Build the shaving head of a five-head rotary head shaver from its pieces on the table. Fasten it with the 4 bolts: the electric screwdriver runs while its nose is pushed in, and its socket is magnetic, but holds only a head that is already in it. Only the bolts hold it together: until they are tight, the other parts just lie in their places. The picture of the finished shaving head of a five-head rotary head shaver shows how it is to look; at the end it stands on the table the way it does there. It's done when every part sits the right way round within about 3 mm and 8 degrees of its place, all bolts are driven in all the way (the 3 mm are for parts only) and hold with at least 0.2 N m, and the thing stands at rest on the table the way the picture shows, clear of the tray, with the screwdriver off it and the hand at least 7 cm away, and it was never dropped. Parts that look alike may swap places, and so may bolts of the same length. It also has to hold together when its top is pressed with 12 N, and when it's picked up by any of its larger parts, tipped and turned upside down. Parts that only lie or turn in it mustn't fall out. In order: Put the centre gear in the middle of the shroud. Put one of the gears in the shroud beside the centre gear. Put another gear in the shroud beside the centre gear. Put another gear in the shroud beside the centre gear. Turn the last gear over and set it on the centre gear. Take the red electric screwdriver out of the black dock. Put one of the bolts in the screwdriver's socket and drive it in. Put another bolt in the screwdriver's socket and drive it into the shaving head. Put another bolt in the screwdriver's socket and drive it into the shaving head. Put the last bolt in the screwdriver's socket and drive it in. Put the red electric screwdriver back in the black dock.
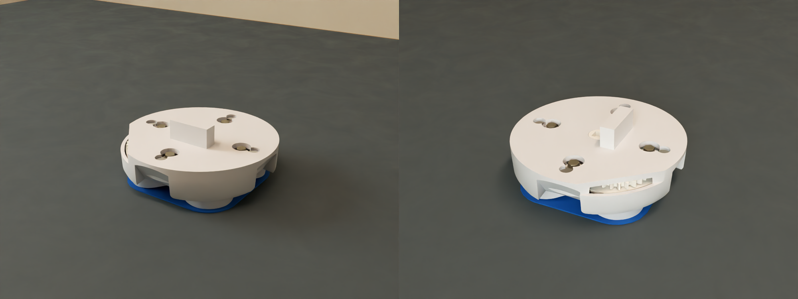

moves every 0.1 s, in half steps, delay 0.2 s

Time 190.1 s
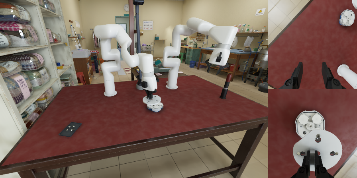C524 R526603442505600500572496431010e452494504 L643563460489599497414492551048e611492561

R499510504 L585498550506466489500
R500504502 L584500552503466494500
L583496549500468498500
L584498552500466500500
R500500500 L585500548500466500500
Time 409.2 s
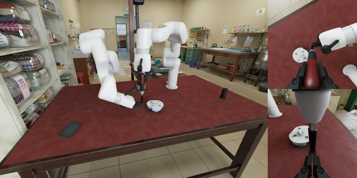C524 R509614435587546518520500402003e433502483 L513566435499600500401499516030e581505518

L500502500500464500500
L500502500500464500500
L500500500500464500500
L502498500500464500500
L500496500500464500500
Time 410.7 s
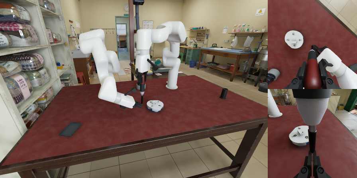C524 R509614435587545518520500402003e432502483 L513567435499600500439499421030e579504520

L500502500500518500500
L500502500500512500500
hold
hold
hold
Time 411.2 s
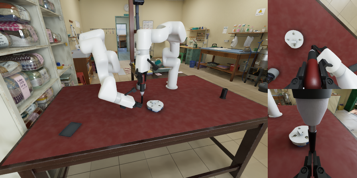C524 R509614435587546518520500402003e433502483 L513567435499600500434499424030e579504520

hold
hold
hold
R498498500500500498506
hold
R498500500
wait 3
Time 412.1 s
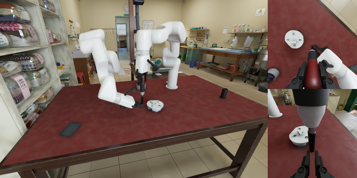C524 R509614435587545518520500402012e432502483 L513568435500600500434500424030e579505520

R498502500 L500494500
R488504498 L502492500
R479506494 L502490500
R465502490 L511490508
R455494490 L523490518
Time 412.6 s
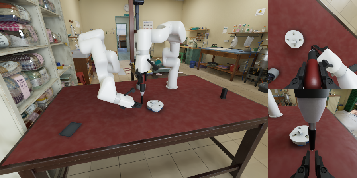C524 R506615434587545518520500402012e431503482 L513566436499600500434499424030e579504520

R446478484 L543492532
R450456487500498500540 L559496545
R454438484500498500540 L570502551
R455430482500500500540 L578504555
R464434485500500500540 L579508555
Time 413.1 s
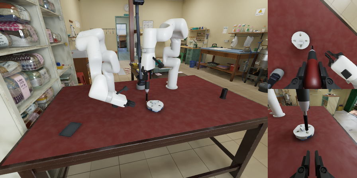C524 R494606430587545518520500402012e430499489 L526566445499600499434499425030e588496533

R470448488500500500536 L574508552
R483468495 L561516548
R491484494 L548520539
L534522526
R498498500 L518520513
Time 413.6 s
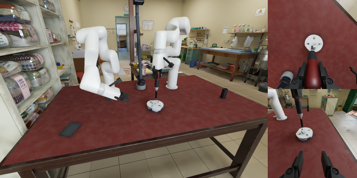C524 R487594427587545518520500402054e432496496 L544570459499600499434499425030e598491550

L507514505
L504508501
hold
hold
hold
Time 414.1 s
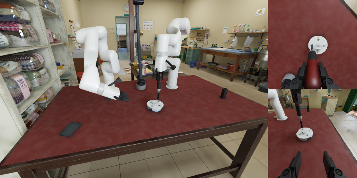C524 R487594427587545518520500402055e432496496 L546574460499600500435499424030e598491552

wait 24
L500500500
L500502500
L500508502
L500510500
L500510500
L500506500
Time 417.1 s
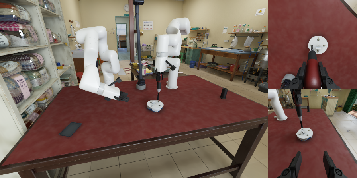C524 R487594427587545518520500402055e432496496 L546576461499600500434499425030e598491552

L500508500
L500508500
L500506500
L500504500
L500506500
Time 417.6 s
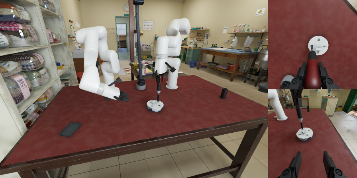C524 R487594427587545518520500402055e432496496 L546578461499600500434499424030e598491551

L500504500
L500502500
hold
hold
hold
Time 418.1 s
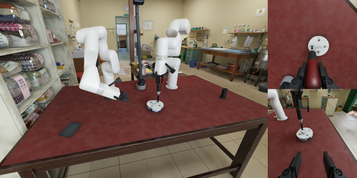C524 R487594427587545518520500402055e432496496 L546579461499600500434499424030e598491551

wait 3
L500502500
L500508500
L500512500
L500514500
hold
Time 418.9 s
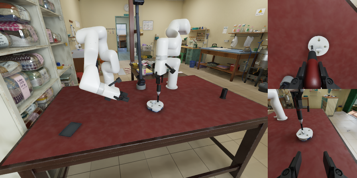C524 R487594427587545518520500402055e432496496 L546580460499600500434500424030e598491550

L502510502
L502512502
hold
L502512500
hold
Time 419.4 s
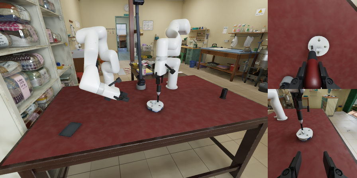C524 R487594427587545518520500402055e432496496 L546580460499600500434500425030e598491550

hold
L502512502
L500514502
hold
hold
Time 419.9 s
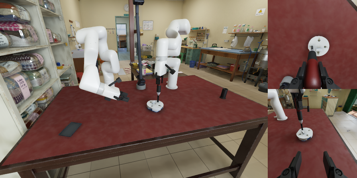C524 R487594427587545518520500402055e432496496 L546581460499600500435500424030e597491550

hold
hold
hold
L502512502
L502514502
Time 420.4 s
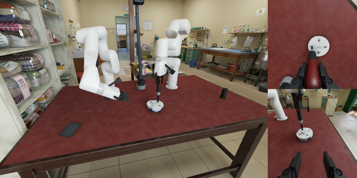C524 R487594427587545518520500402055e432496496 L546581460500600500434500424030e597491550

hold
hold
hold
hold
hold
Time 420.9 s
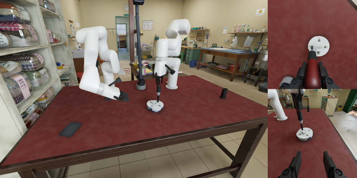C524 R487594427587545518520500402055e432496496 L546581460500600500434500424030e597491550

hold
L502514500
hold
hold
hold
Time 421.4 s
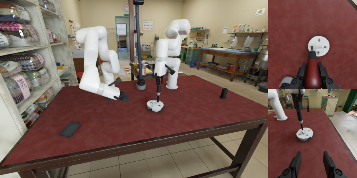C524 R487594427587545518520500402055e432496496 L546581460499600500434500425030e597491550

hold
hold
L502514502
hold
hold
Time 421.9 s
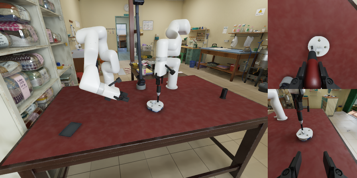C524 R487594427587545518520500402055e432496496 L546582460499600500434500424030e597491550

hold
hold
hold
hold
L500514500
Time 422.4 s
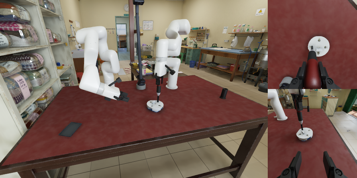C524 R487594427587545518520500402055e432496496 L546582460499600500435500424030e597491550

hold
L502514502
hold
hold
hold
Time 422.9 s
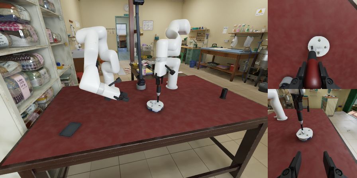C524 R487594427587545518520500402055e432496496 L546582460499600500434500424030e597491550

hold
L502510502
L502508502498498502500
L502502500498496502500
L500496500500496500500
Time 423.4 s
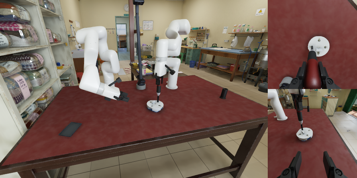C524 R487594427587545518520500402055e432496496 L546582461499600500435499424030e598491550

L500494500
L500494502
L500492500
L500488500500500500500
L500486500
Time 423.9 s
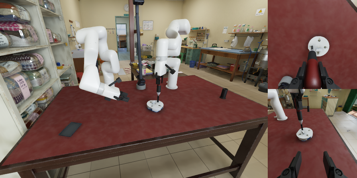C524 R487594427587545518520500402055e432496496 L546581461499600500436499423030e598491551

L500488500
L502492500
L500492498
hold
hold
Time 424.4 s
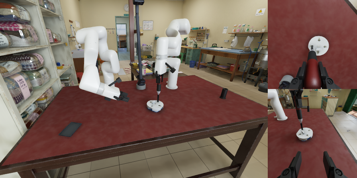C524 R487594427587545518520500402055e432496496 L546578461499600499436499423030e598491551

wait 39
L500496500
L502490500
L506482501
L518476499
L535474496
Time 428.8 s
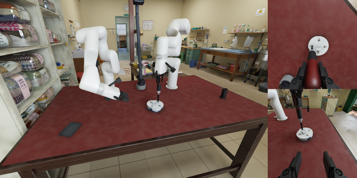C524 R487594427587545518520500402055e432496496 L546577461499600500436499423030e598491552

L556474494
L574482497
L588488498
L591490500
L597492503
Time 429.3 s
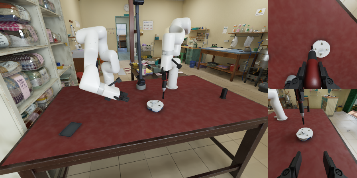C524 R487594427587545518520500402055e432496496 L561571460499600499436499423030e602491559

L599490506
L596490507
L595488505
L599488506
L598488508
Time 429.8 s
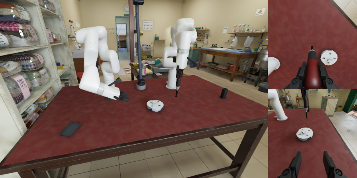C524 R487594427587545518520500402055e432496496 L589569462499600500436499423030e605492567

L594490511
L595490513
L597488513e510504512
L595490513
L597492515
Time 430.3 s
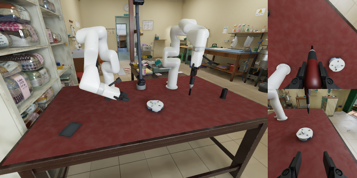C524 R487594427587545518520500402055e432496496 L614567465499600500436499423030e607493571

L598490520
L596486521
L596486521
L592488521
L593488523
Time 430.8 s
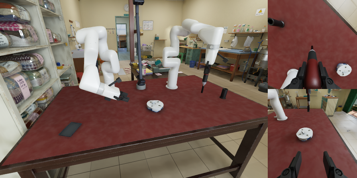C524 R487594427587545518520500402055e432496496 L643564471499600500436499423030e608493571

L595488527
L590488528
L590488528
L592490531
L590492532
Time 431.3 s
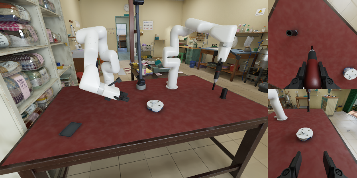C524 R487594427587545518520500402055e432496496 L666561477499600500436499423030e609492566

L594492533
L588496532
L572500529
L559502525
L540506515
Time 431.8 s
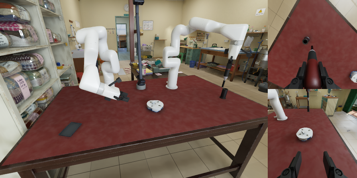C524 R487594427587545518520500402055e432496496 L690560487499600500436499423030e611492556

L521508508
L508506503
hold
hold
L500498500
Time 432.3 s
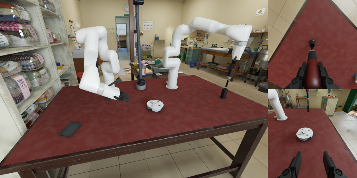C524 R487594427587545518520500402055e432496496 L697562490499600500436499423030e612492553

hold
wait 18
L498504500
L498514502
L496526501
L498534502
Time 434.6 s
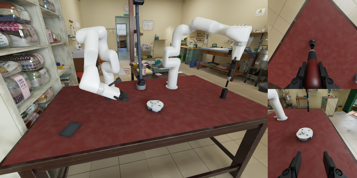C524 R487594427587545518520500402055e432496496 L697564490499600500436499423030e612492553

L498544500
L500548498
L500550498
L502550500
L500544500
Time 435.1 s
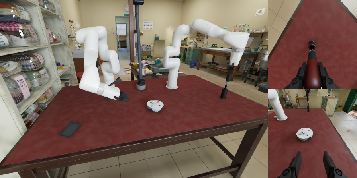C524 R487594427587545518520500402055e432496496 L696577490499600500436499423030e612492551

L502532500
L502520500
L500510502
L500500500
hold
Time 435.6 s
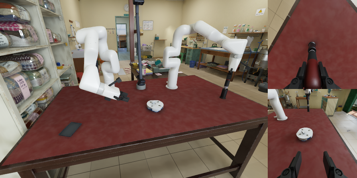C524 R487594427587545518520500402055e432496496 L697584490499600500436499423030e613492547

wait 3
L500498500
L500500500
L500502500
L500506500
L500510500
L500512500
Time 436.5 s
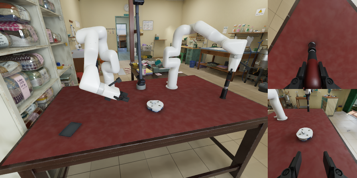C524 R487594427587545518520500402055e432496496 L697585490499600500436499423030e613492547

L500510500
L500508500
L500508500
L500498500
hold
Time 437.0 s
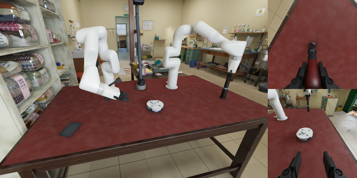C524 R487594427587545518520500402055e432496496 L697587490499600500436499423030e613493546

hold
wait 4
L498500500500500500520
hold
hold
hold
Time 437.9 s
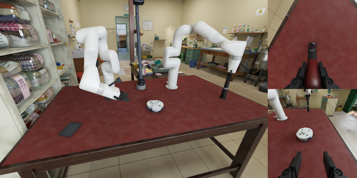C524 R487594427587545518520500402055e432496496 L697587490500600500436499423030e613493546

hold
hold
hold
L500496500
L500486502
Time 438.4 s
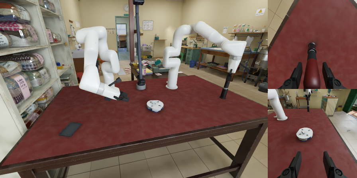C524 R487594427587545518520500402055e432496496 L697587490499600500436499423050e613493546

L500466500
L502448500
L500434500
L500430502
L500434500
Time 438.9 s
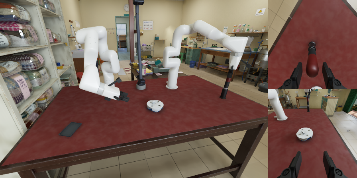C524 R487594427587545518520500402055e432496496 L697577490500600500436499423050e612492551

L498448500
L500470500
L500488500
L500498500
hold
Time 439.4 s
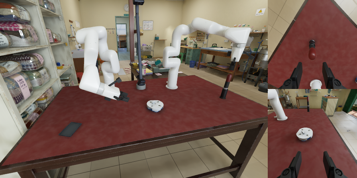C524 R487594427587545518520500402055e432496496 L696565490499600500436499423050e611492554

hold
hold
hold
hold
hold
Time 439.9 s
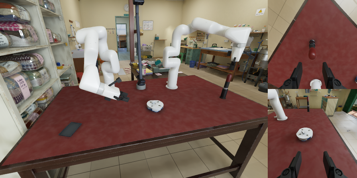C524 R487594427587545518520500402055e432496496 L696565490499600500436499423050e611492553

hold
hold
hold
hold
hold
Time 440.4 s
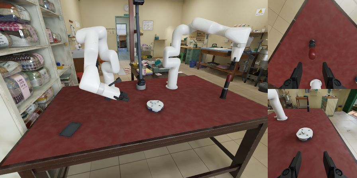C524 R487594427587545518520500402055e432496496 L697565490499600500436499423050e611492553

done
